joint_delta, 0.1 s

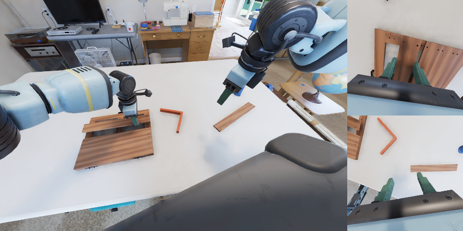R joints 141 72 -90 130 -82 94 34, 416 -311 1003, 21 0 -98, 41 -91 8, 62. L joints 126 1 -116 60 108 -71 135, 598 9 812, 0 1 -100, -98 18 0, 44. Torso joints 362. Base. Head -22 50. Camera 201 -29 1259, 59 -24 -77, -38 -93 0

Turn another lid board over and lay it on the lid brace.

L500502499505498502504494 B500500500
